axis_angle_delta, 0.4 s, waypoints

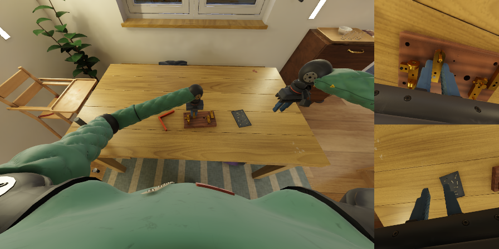R 560 -448 269, 0 1 -100, -11 99 1, 26. L 673 -23 56, 1 0 -100, 11 -99 0, 17. Camera 132 -2 763, 54 3 -84, 4 -100 0

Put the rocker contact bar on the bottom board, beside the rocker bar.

right position: 0.0 0.0 0.0; rotation: -0.99 -0.09 -0.11 0.1
left position: -0.1 0.1 -0.3; rotation: 0.08 1.00 0.02 0.3; gripper: 0.0
